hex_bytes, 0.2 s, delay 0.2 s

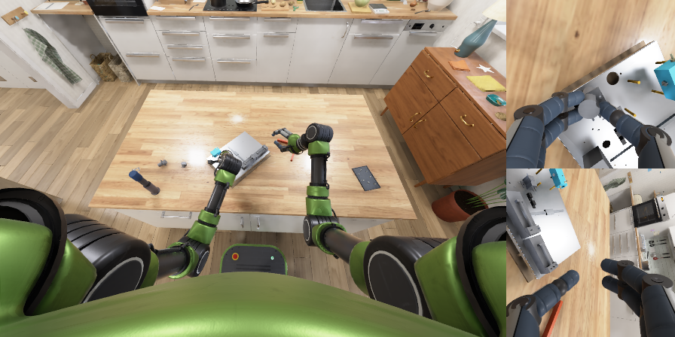R 113 638 537, -63 43 65, -12 -88 46, 26, tips 0 -22 145, 12 21 147, -12 21 147. L -152 782 447, -22 97 13, -14 -17 98, 15, tips 0 17 145, 12 -16 147, -12 -15 147. Base. Camera 876, 0 87 50, 100 0 0

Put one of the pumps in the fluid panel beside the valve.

800800800800800800CB68008008008008008008008008007F37F78048197DA7FEFE4800800800800800800800800800800800800
